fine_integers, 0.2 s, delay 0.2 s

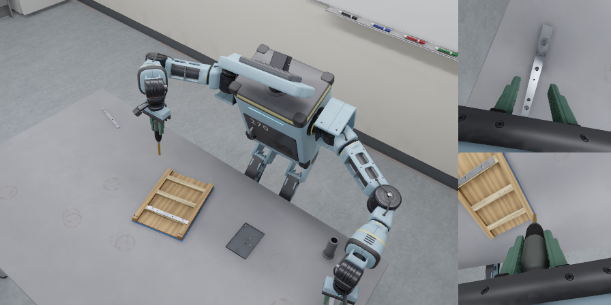R 430 -344 1047, 0 0 -100, 1 -100 0, 31. L 516 566 812, 0 0 -100, 29 -96 0, 44. Base. Camera 1347 605 2212, -60 -39 -70, -60 80 7
42977,-34448,104662,-31381,-103,51,3059,51559,56571,81165,31034,4669,-24,4450,0,0,0

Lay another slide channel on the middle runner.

42963,-34427,104739,-31378,-93,43,0,51010,56412,77508,31058,4503,-9,4450,-3,18,0
